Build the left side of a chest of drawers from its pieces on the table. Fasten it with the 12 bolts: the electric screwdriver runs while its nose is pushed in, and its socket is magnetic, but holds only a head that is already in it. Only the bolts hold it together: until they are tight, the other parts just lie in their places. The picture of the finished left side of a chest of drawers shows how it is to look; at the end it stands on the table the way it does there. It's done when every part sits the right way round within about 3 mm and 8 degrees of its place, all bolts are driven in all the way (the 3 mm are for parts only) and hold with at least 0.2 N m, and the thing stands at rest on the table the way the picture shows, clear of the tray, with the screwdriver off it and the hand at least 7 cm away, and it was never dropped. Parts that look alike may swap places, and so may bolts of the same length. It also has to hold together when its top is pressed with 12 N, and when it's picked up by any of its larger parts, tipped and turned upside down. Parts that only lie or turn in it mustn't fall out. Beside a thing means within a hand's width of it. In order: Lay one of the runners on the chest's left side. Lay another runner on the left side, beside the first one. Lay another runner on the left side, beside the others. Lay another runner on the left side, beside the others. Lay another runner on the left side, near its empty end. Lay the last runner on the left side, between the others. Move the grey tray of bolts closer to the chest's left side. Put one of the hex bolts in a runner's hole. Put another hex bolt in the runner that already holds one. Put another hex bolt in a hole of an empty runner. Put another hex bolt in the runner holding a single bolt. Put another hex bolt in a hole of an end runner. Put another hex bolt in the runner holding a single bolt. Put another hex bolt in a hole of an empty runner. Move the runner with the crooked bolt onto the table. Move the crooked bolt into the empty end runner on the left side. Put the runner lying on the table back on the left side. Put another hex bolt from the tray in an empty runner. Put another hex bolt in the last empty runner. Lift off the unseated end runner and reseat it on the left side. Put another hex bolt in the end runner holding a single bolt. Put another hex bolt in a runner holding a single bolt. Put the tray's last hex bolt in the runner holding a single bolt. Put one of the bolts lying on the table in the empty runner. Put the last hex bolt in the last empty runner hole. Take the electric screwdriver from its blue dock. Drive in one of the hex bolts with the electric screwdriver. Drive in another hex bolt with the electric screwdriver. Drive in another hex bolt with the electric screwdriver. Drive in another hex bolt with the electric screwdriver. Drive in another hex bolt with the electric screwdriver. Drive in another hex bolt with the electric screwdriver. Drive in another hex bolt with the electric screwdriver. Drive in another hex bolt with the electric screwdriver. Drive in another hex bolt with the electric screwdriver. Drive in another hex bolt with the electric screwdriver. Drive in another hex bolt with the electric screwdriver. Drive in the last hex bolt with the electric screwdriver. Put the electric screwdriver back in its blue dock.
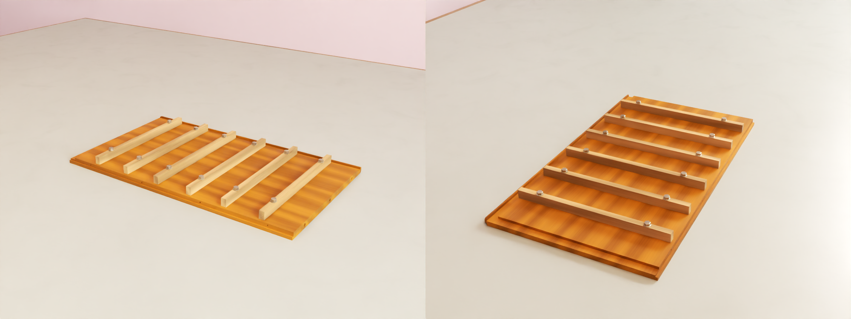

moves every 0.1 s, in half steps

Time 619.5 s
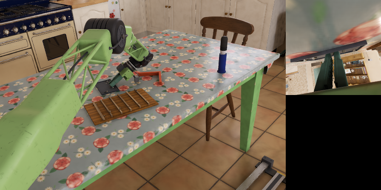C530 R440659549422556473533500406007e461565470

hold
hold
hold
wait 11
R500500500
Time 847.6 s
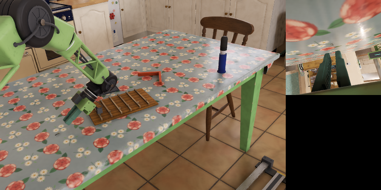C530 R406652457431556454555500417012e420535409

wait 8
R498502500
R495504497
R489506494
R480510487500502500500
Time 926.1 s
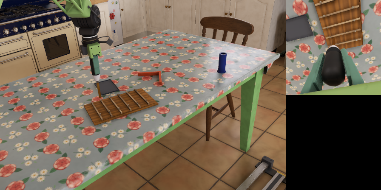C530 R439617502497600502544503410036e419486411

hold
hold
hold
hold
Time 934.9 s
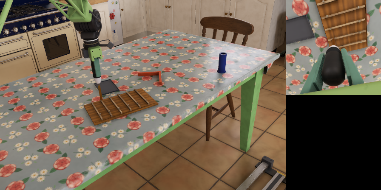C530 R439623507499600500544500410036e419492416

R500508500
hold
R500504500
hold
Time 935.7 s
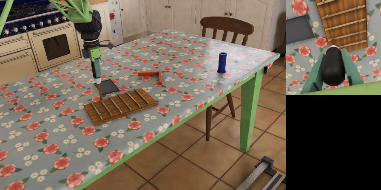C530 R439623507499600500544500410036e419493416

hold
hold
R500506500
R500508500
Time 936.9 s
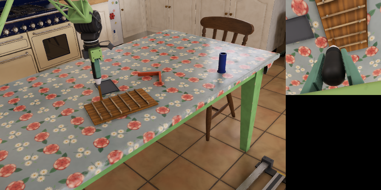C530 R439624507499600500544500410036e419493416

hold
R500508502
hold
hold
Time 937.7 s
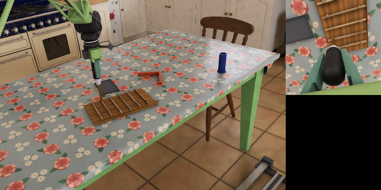C530 R439624507499600500544500410036e419493417

R500518502
hold
R500520502
hold
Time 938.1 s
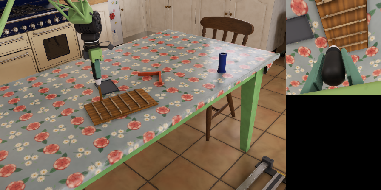C530 R439625507499600499544500410036e419493417

hold
R498522502
hold
hold
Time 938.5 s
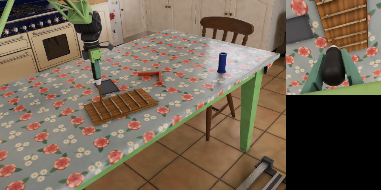C530 R438625507499600499544500410036e419493417

R500522500502500500500
hold
hold
hold
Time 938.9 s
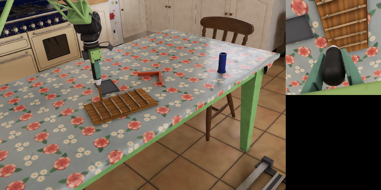C530 R438625507499600500544500410036e419493417

R500522502
hold
R500522502
hold
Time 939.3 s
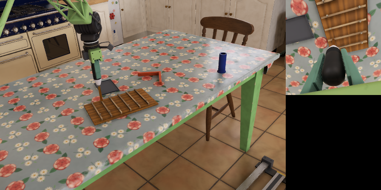C530 R438625507499600500544500410036e419493417

hold
R500524502
hold
hold
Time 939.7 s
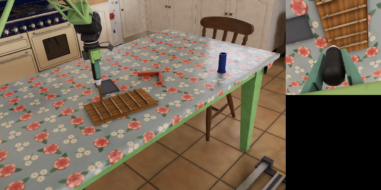C530 R438625507499600500544500410036e419493417

hold
hold
hold
hold
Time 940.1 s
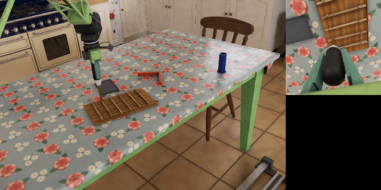C530 R438625507499600500544500410036e419494417

hold
R500524502
hold
hold
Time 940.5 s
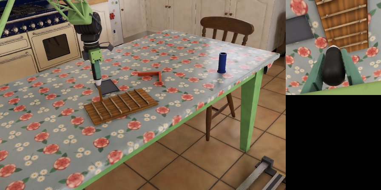C530 R439625507499600500544500410036e419494417

hold
hold
hold
R500522502
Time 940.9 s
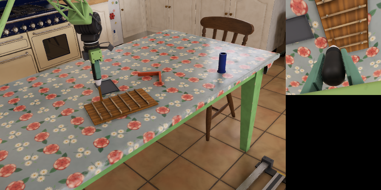C530 R438625507499600500544500410036e419494417

hold
hold
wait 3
R500524502
hold
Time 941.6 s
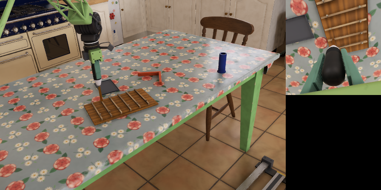C530 R439625507499600500544500410036e419494417

hold
hold
R502522500502500500500
R505518493506500501500
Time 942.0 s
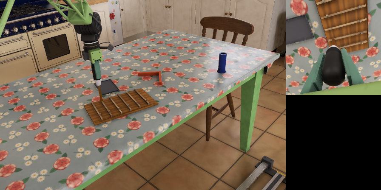C530 R439625507499600500544501410036e419493417

R508516487511500504500
R511514478515500508500
R512514474517500507500
R511514470517500507500
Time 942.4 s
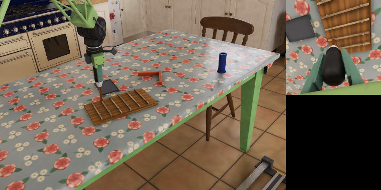C530 R441626502491598515543518412036e423487411

R513514470515500506500
R513514470513500506500
R512512472511500506500
R510512474507500505500
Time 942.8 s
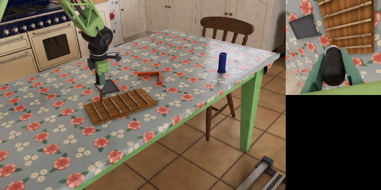C530 R443627498483593532541536416036e428482404

R507510481504500501500
R502504489
R499498494496500499500
R498492498
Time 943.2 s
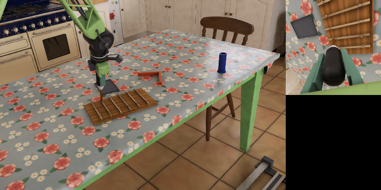C530 R443626496483593533541538417036e429481402

R502482502496500499500
R505470507491500495500
R508468515485500492500
R512472524478500489500
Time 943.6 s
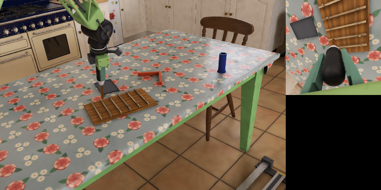C530 R445621498487596525542528414036e427480402

R514480536474500488500
R515482544469500485500
R515486544471500484500
R512490537478500489500
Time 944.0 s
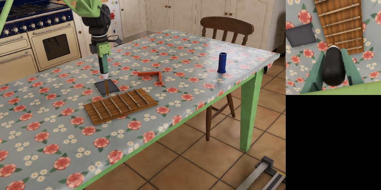C530 R448617506496600506544507410036e425488411

R505494521487500494500
R502498510
hold
R500498500
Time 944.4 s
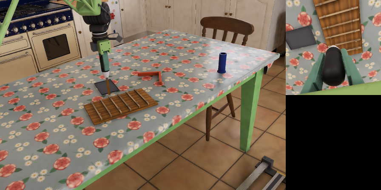C530 R449617508499600500544501410036e424492414

hold
hold
hold
hold
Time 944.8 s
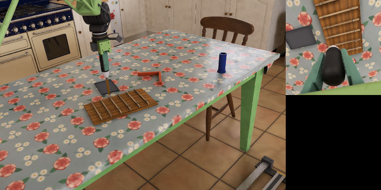C530 R449617508499600500544501410036e424492414

hold
hold
hold
hold
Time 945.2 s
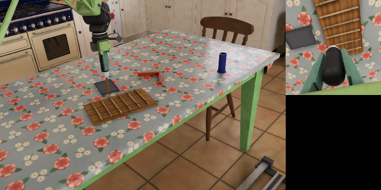C530 R449617508499600500544501410036e424492414

hold
hold
hold
hold
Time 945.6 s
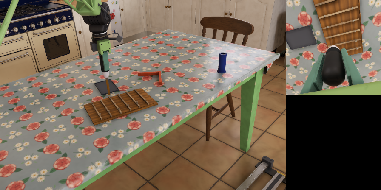C530 R449617508499600500544501410036e424492414

hold
hold
hold
hold
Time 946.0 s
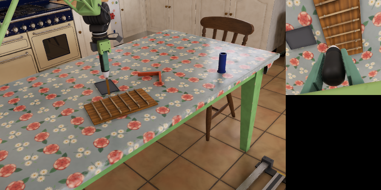C530 R449617508499600500544501410036e424492414

hold
hold
hold
hold
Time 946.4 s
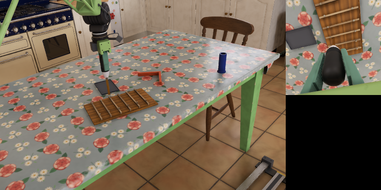C530 R449617508499600500544501410036e424492414

hold
hold
hold
hold
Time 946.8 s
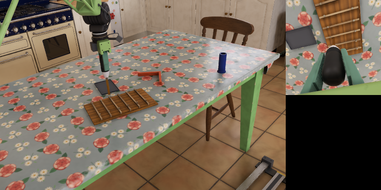C530 R449617508499600500544501410036e424492414

hold
hold
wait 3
R501500504
R502504512
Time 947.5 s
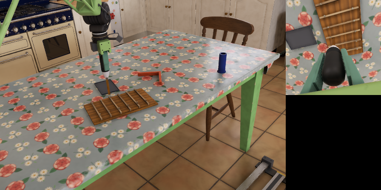C530 R449617509499600500544501410036e424492414

R501512518500500498500
R501518518
R498518514
R499514508
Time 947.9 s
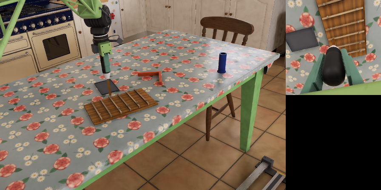C530 R449621512500600500544500410036e424496418

R499506504
hold
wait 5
R500500500
R502502500
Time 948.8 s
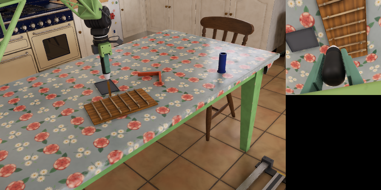C530 R449621513500600500544500410036e424497418

R502504500
hold
R500500500
R500502500
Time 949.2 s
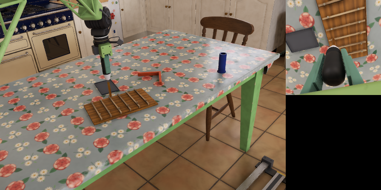C530 R449622513500600500544500410036e424497419

hold
hold
hold
hold
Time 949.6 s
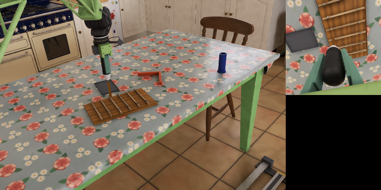C530 R449622513500600500544500410036e424497419

hold
hold
hold
hold
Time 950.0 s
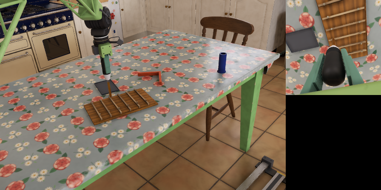C530 R449622513500600500544500410036e424497419

hold
hold
hold
hold
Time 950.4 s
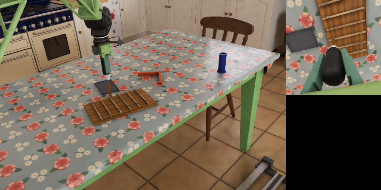C530 R449622513500600500544500410036e424497419

R500500500
R500498500
R500496500
R502490500
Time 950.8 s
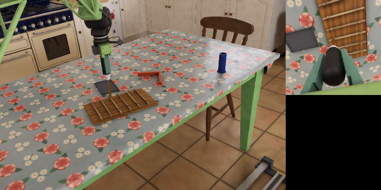C530 R449622513500600500544500410036e424497418

R503482495
R503478491
R500478488
R500484488
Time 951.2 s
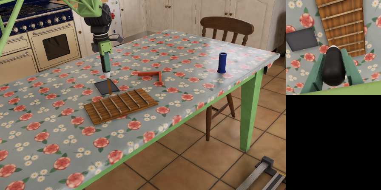C530 R449619512500600500544500410036e424494416

R500488490
hold
hold
hold
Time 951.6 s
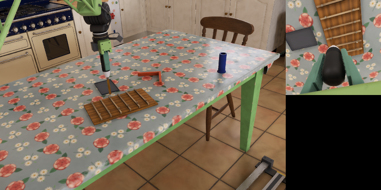C530 R449617510500600500544500410036e424493415

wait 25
R501502504
R499506508
R500512512
R500516514
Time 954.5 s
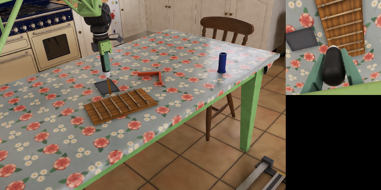C530 R449619511500600500544500410036e424495417

R500516510
R499510504
R498502500
hold
